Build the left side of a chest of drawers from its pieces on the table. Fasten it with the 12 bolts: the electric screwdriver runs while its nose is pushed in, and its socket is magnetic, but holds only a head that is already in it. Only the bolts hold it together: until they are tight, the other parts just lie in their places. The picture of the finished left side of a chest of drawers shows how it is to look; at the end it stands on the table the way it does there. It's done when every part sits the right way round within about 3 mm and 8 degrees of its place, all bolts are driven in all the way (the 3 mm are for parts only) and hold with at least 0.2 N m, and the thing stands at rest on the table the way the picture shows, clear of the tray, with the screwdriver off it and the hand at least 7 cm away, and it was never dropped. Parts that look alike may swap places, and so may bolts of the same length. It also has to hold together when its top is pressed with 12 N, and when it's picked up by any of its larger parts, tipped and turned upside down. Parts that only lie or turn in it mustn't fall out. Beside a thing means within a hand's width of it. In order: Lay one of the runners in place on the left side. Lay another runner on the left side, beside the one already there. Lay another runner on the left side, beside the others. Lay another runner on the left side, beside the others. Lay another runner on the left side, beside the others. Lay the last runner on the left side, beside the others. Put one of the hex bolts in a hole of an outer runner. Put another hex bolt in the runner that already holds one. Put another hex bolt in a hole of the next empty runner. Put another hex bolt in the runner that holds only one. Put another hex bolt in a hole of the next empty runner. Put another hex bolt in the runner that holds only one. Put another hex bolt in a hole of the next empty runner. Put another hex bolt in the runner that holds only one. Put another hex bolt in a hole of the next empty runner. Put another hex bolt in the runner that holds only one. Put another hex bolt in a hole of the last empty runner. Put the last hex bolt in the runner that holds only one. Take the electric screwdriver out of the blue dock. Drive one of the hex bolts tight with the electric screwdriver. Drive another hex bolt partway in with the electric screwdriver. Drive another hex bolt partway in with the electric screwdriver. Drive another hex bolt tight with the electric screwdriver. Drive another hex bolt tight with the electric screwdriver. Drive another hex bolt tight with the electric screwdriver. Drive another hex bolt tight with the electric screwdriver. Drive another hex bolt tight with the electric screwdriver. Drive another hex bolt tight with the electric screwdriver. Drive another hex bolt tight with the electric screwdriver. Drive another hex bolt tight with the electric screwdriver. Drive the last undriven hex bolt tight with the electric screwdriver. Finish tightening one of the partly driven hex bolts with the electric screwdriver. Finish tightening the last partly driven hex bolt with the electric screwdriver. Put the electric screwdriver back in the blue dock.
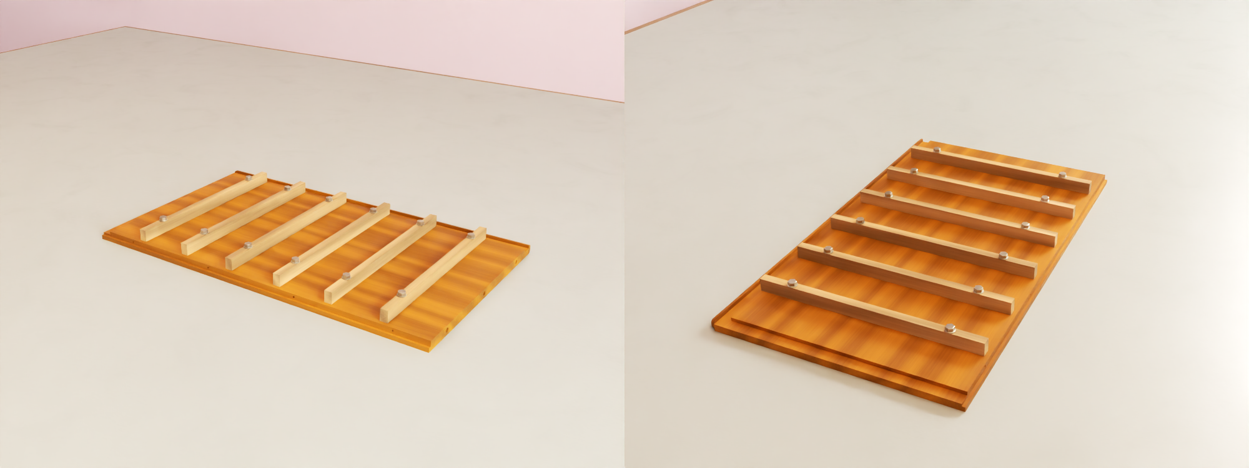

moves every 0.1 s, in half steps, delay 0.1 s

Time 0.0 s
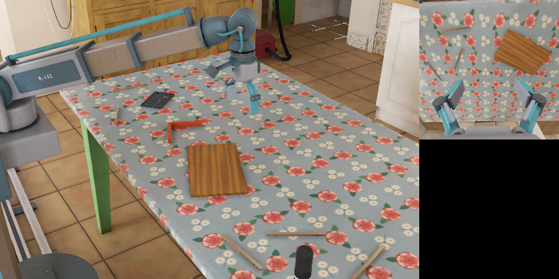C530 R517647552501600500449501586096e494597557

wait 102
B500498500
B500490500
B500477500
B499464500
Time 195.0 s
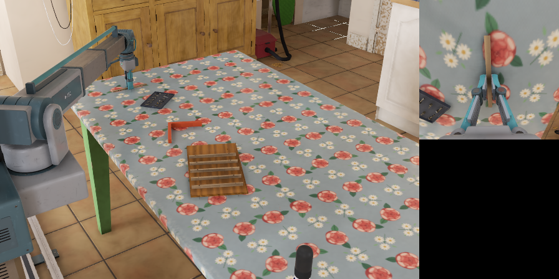C530 R402725771501600500453500588009e399666745

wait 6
R500490500
R500476500
R507458490
R516448477
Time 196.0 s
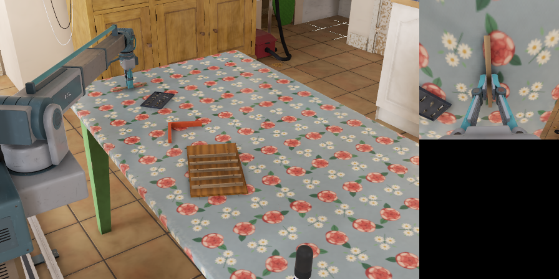C530 R402723771501600500453500588009e399664745

R533446453
R548452429
R563464407500502500500
R573474397
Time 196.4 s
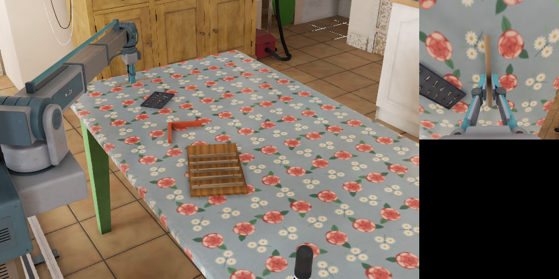C530 R407715763501600500453500588009e403657739

R576480392
R578484389500502500500
R577488388
R577492388
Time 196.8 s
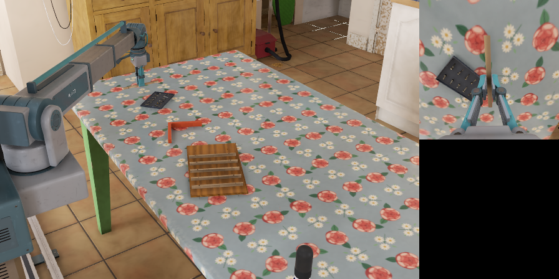C530 R420712744501600501454500589009e414653721

R577496388498502499500
R578498386
R579498387
R581498388500502500500
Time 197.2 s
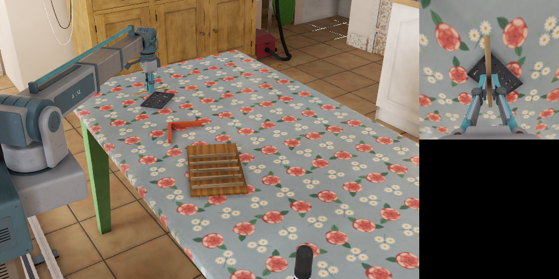C530 R433711726501600500455500589009e425652703

R580496390
R581498388500502500500
R581498386
R581498386498502499500
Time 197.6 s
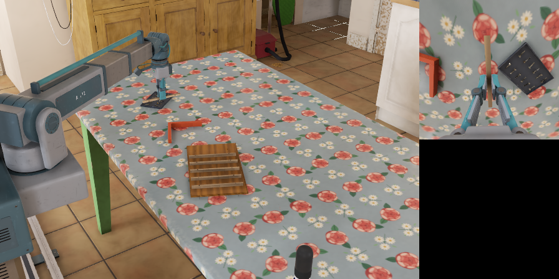C530 R446710707501600501455500590009e436652685

R578498389
R575498394498502499500
R570504400
R564510408500502500500
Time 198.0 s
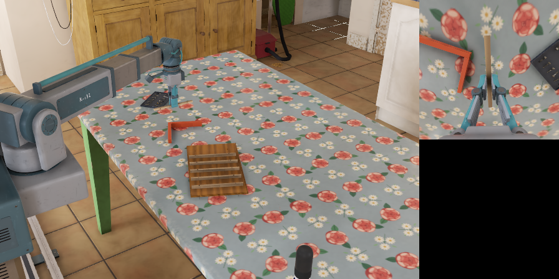C530 R459710689501600500456500590009e446651668

R555518422
R544524433
R533532450
R521538466
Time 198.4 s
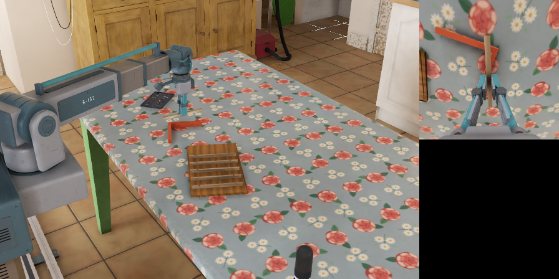C530 R468713676500600500457500590009e454653655

R511538481
R506534492
R502524497
R500514500
